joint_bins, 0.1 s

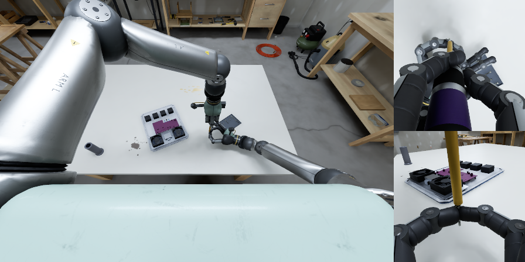R joints 19 42 -60 77 -9 44 120, 500 -74 71, 34 94 -3, 94 -34 0, 0, tips 0 -8 129, 23 92 138, 0 5 131, -23 89 139. L joints 104 -3 -118 87 -60 11 -1, 511 -77 194, 7 -4 -100, 100 -4 7, 24, tips 0 10 144, 23 -3 147, 0 -32 146, -23 9 140. Torso joints 799. Base. Head 0 60. Camera 122 -2 748, 50 0 -87, 0 -100 0

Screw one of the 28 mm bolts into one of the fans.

128 128 128 128 128 128 128 0 128 128 128 128 128 128 128 128 128 128 128 128 128 128 128 129 128 127 129 19 128 128 128 128 128 128 128 128 128 128 128 128 128 128 128 128 128 128
